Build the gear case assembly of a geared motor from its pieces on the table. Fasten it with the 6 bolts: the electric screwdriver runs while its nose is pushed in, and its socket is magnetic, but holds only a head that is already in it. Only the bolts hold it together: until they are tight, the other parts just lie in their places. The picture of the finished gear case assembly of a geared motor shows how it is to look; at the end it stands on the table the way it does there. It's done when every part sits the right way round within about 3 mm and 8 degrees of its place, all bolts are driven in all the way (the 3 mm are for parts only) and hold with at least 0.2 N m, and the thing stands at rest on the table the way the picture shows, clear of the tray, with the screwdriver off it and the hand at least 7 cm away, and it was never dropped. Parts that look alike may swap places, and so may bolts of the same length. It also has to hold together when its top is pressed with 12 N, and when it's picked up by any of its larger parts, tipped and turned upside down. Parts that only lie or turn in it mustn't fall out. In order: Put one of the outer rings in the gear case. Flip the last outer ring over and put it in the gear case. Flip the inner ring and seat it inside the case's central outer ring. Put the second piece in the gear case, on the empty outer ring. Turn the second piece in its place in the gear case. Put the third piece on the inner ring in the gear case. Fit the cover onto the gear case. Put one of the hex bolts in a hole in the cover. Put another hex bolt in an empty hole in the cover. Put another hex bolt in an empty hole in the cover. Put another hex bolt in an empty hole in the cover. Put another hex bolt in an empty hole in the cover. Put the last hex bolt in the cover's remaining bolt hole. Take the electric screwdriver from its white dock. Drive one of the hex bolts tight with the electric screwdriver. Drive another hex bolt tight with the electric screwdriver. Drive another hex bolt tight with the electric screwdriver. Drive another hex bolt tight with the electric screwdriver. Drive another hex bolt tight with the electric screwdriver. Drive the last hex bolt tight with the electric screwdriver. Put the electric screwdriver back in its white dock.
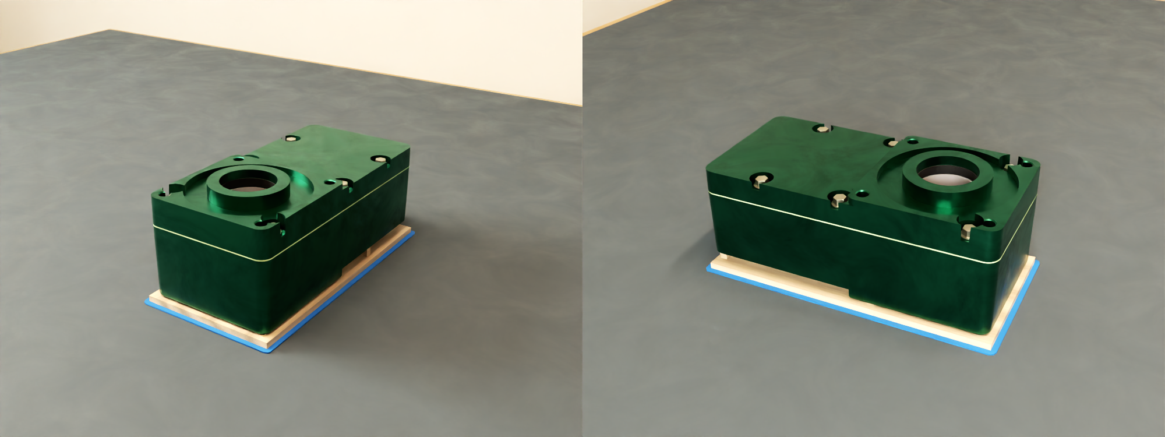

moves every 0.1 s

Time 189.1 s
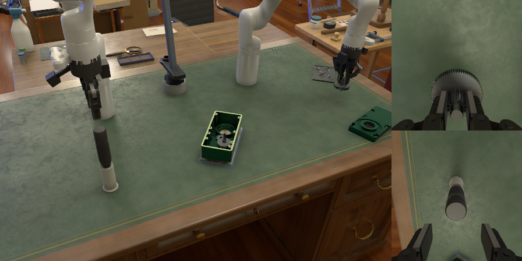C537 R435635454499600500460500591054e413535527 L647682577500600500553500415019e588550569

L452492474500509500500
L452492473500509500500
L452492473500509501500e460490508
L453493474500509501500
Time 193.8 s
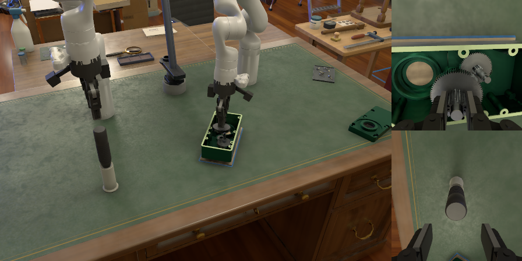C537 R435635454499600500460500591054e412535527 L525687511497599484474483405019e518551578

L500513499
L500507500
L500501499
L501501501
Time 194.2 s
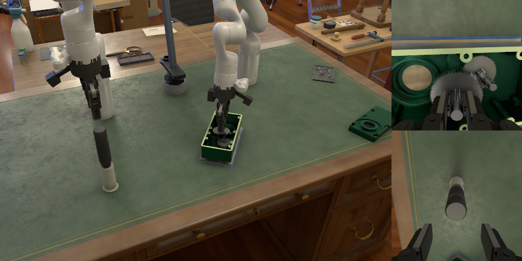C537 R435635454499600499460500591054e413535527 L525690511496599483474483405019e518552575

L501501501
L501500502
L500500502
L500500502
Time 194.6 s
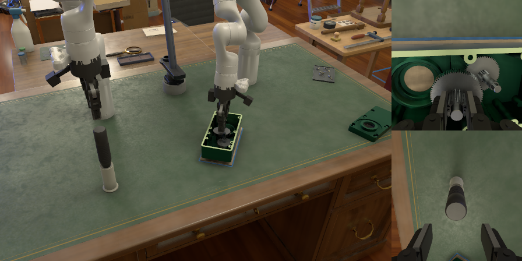C537 R435635454499600500460500591054e413535527 L525691511496599483474483405019e518552575

L499500500503500500500
L499499498506500498500
L499499496510500497500
L498499496511500497500
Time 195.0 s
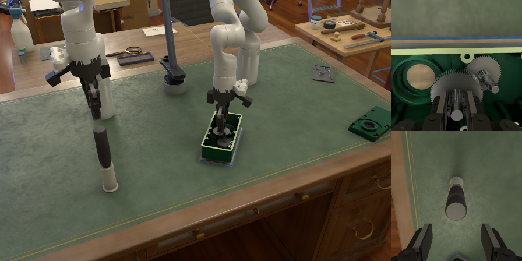C537 R435635454499600500460500591054e413535527 L525691510499600494474494404019e515556573

L500500497509500498500
L500501498505500499500
hold
hold
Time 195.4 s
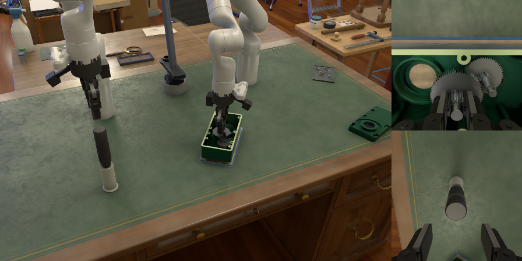C537 R435635454499600500460500591054e413535527 L525691510501600500474500403019e513560568

hold
hold
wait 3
L500501500
L500502501
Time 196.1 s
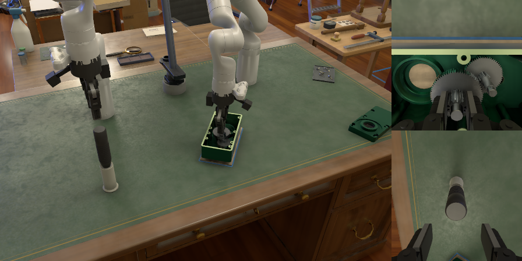C537 R435635454499600500460500591054e413535527 L524691510500600500474500403019e513560568

L501503501
L500501501
L500501502
L500502502500500500514
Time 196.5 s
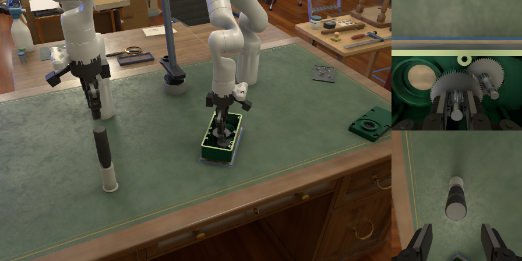C537 R435635454499600500460500591054e413535527 L525692510500600500474500403019e513560568

L500502502501500500511
L500501502
hold
hold
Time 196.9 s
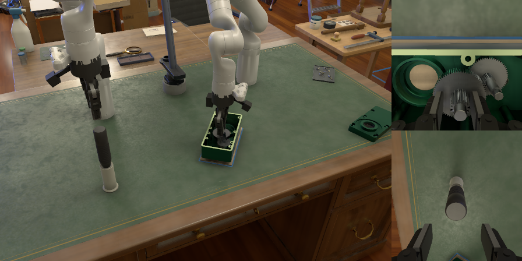C537 R435635454499600500460500591054e413535527 L525693510500600500474500403030e513560568

L500494499
L500486500
L501475500e501489514
L502468501
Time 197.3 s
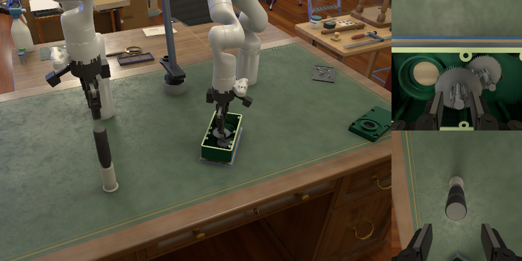C537 R435635454499600500460500591054e413535527 L525687510500600500474500403030e514558571

L501470499
L501478499
L499490501
hold
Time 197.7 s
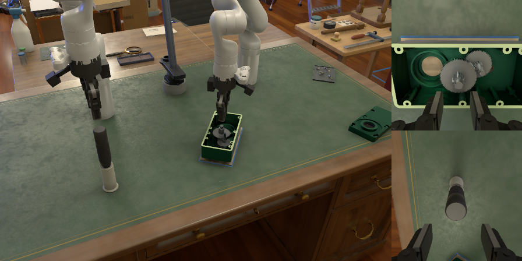C537 R435635454499600500460500591054e413535527 L525677510500600500474500403030e516554575

L500500500
hold
hold
hold
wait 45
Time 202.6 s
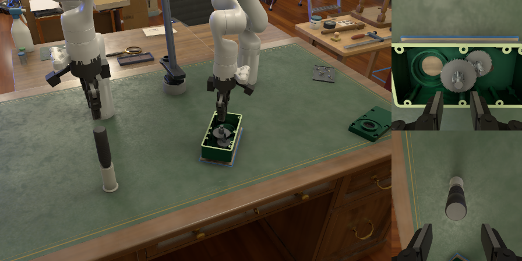C537 R435635454499600500460500591054e413535527 L525677510500600500474501403030e515554575

L503500501
L508500501500501500500
L520500502499503500504
L532501503500505500500
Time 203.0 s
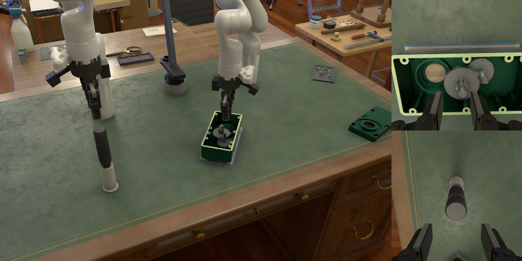C537 R435635454499600500460500591054e413535527 L531677511501600500471500404030e517553575

L543502505500505500507
L550502506500506500500
L554501507500507500504
L555500508500507500500
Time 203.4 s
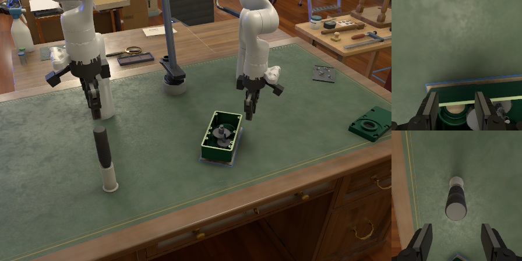C537 R435635454499600499460500591054e412535527 L552678514500600500462500407041e529550572

L554500508500507500504
L555501507500506500500e526497492
L554501507500506500504
L552500505500507500500
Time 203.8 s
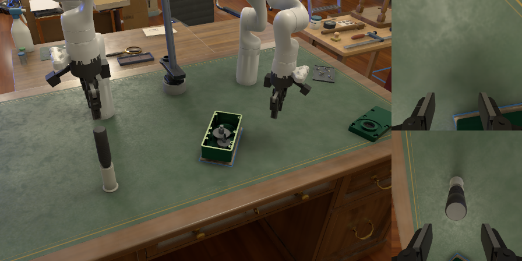C537 R435635454499600499460500591054e412535527 L575678517500600500453500412048e541548569

L552500506500507499503
L552500507500506499500
L552501508500506500504
L552502507500507500500
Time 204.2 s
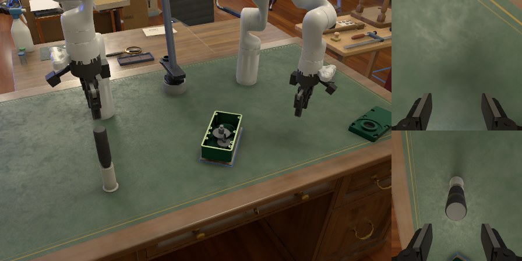C537 R435635454499600499460500591054e412535527 L597678520500600500445501417055e554549565

L552503507500507500504
L552502507500506500500
L554502508500506500503e532508492
L555502507499507500500
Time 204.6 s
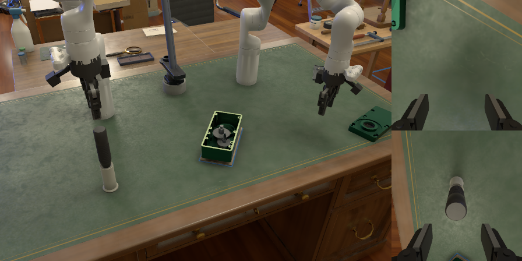C537 R435635454499600499460500591054e412535527 L619679523500600500437501423062e568551562

L556503506499507500504
L555501506500506500500
L553501507500506500504
L553501508500507500500
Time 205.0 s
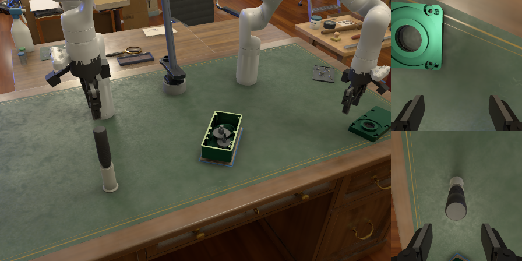C537 R435635454499600499460500591054e412535527 L642680526500600500429500429070e584556559

L552501507500506500500
L547501505499506500500e531515497
L538500504499505499504
L527500504500503499500
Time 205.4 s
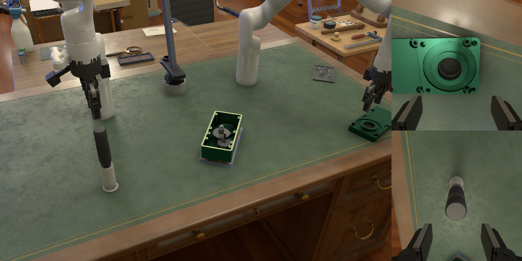C537 R435635454499600499460500591054e412535527 L661680528500600500424501435074e597562558

L513501501500502500500
L505501500
hold
hold
hold
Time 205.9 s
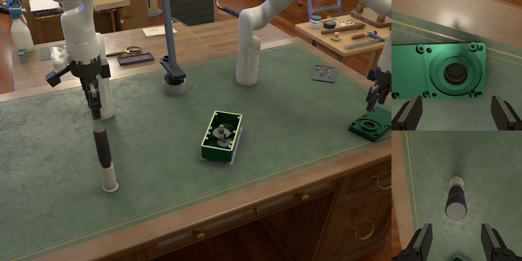C537 R435635454499600500460500591054e413535527 L663681528500600500423500436074e600564558

hold
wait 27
L500501500500500500503
L500506500500499500503
L500513500500499500496
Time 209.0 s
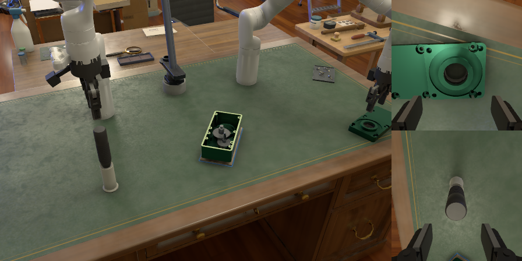C537 R435635454499600500460500591054e413535527 L663681528501600500423500436075e600564558

L500524500500498500500
L501530499500498500490
L500535500500498500500
L500532501
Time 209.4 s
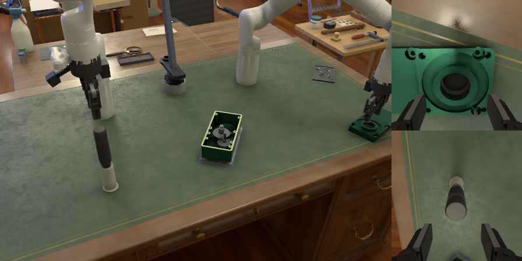C537 R435635454499600500460500591054e413535527 L663693528500600500425500434066e603569555

L500523501500499500500
L501513500
L500508500
L500506501
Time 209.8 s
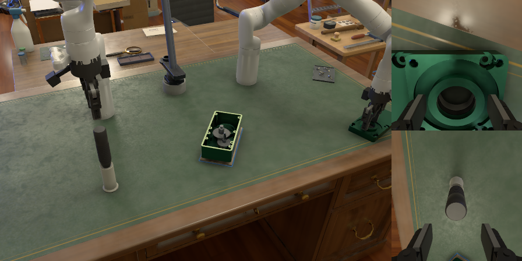C537 R435635454499600500460500591054e413535527 L663701529500600501426501433066e606573553

hold
L500501500
L500501501500500500460
L500500500500500500460
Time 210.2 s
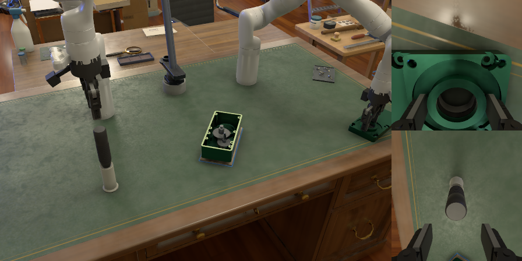C537 R435635454499600500460500591054e413535527 L663701529500600500426500433059e606573553

L500500500500500500460
L500500500500500500490
L500500500500500500490
L500500500500500500490
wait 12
L500497500
L500494500
L500485500
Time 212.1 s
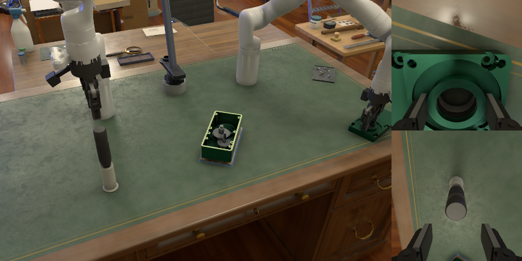C537 R435635454499600500460500591054e413535527 L663701529499600501425500433059e606573553

L499476499500501499500
L491471498500507498500
L478476498500513499500
L467480498500518499500
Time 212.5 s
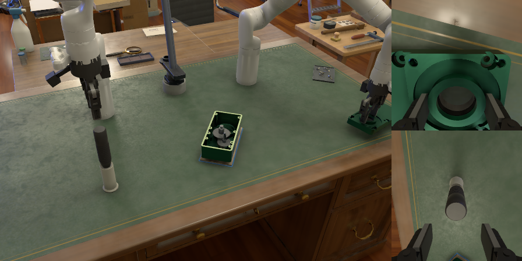C537 R435635454499600500460500591054e413535527 L658692528500600499419500441059e601566557

L461483497501522499500
L455484496501526500500e470479509
L450485497501528500500
L449484498501529499500
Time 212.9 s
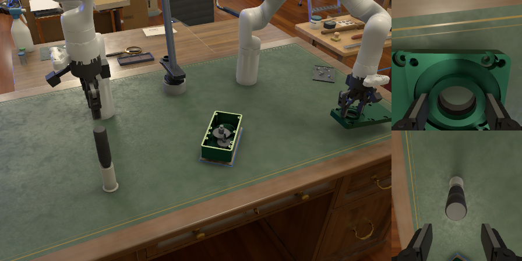C537 R435635454499600500460500591054e413535527 L640686527500600499403500474059e590556562

L448483497501529499500
L447484496501529500500
L447486496501529500500
L447487495500530500500
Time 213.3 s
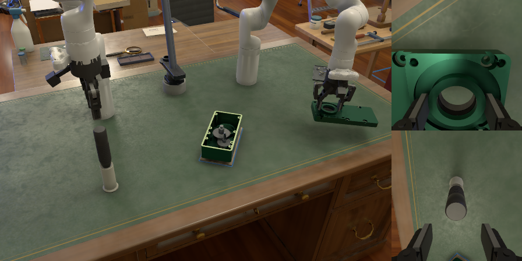C537 R435635454499600500460500591054e413535527 L618680525500600500402500517059e579548570

L446488495500530500500
L448489496500530499500
L447492497500530499500
L447493496500530500500
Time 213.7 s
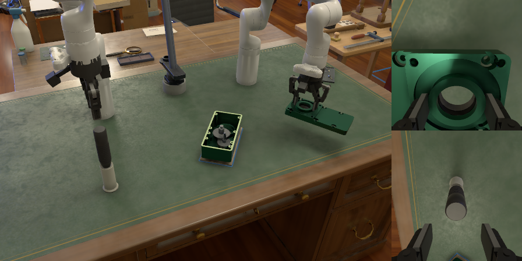C537 R435635454499600500460500591054e413535527 L595676524500600500419500559059e571543576

L446493497500530500500
L445494497500530499500
L445496498499530499500
L446496496499530500500e483498503
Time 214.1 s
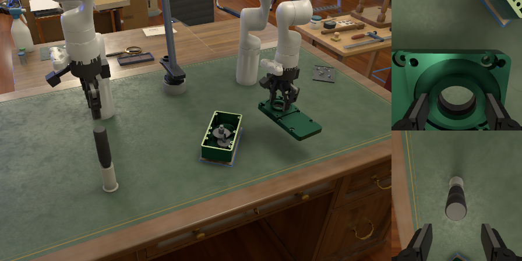C537 R435635454499600500460500591054e413535527 L572675522501600500453500588059e565541579

L447495496499530500500
L449496497500529500500
L453497498499527500500
L460498498499524500500
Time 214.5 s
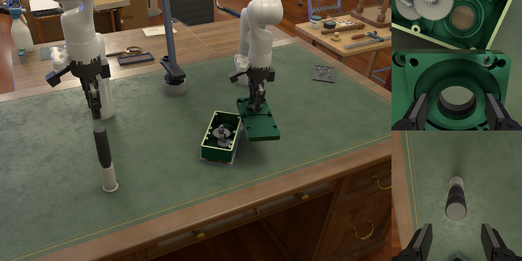C537 R435635454499600500460500591054e413535527 L551674521500600500494500600059e559541579

L465498498499520500500
L472499498499516500500
L477499498499513501500
L484499499499509501500
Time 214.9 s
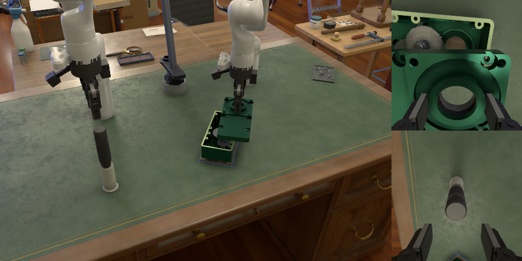C537 R435635454499600500460500591054e413535527 L538674520500600500520500598059e556542577

L491498499499505500500
L495498499499503500500
hold
hold
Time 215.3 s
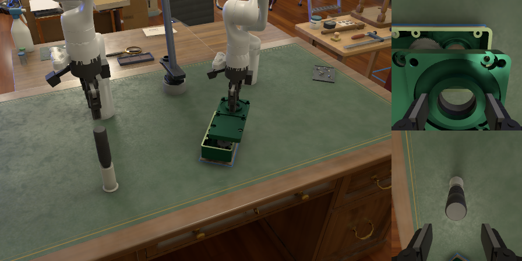C537 R435635454499600500460500591054e413535527 L535674520500600500526500597059e555542576

L501497500499500501500
hold
hold
hold
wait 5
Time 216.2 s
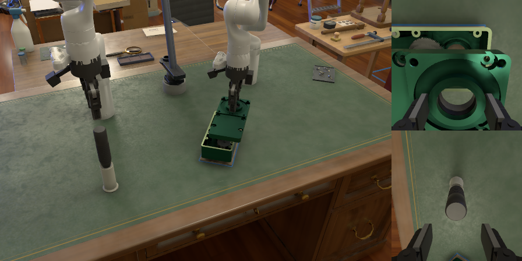C537 R435635454499600500460500591054e413535527 L535674520500600500526500597059e555542576

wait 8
L498500500
L496502501498500500500
L491505502
L487508504497500500500
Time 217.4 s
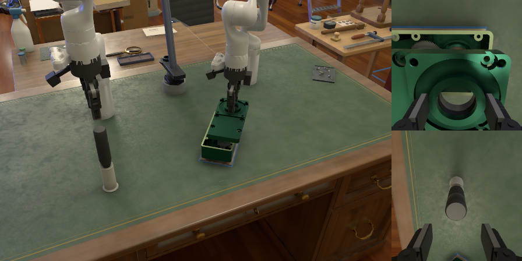C537 R435635454499600500460500591054e412535527 L534675520500600499525501597059e554542576

L486510504497500500500
L492511503
L497508500
L499506500499500501500
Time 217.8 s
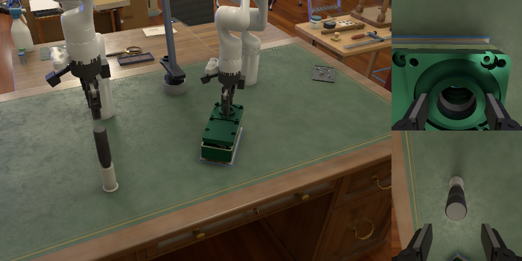C537 R435635454499600500460500591054e413535527 L530680521500600497525503597059e552544574

L499502499
L500501500
L500500500
L500500500
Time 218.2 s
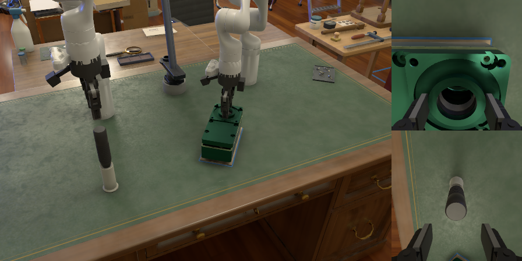C537 R435635454499600500460500591054e413535527 L530682521500600496525503597059e552544573

hold
L500499499
L499499499
L500500499
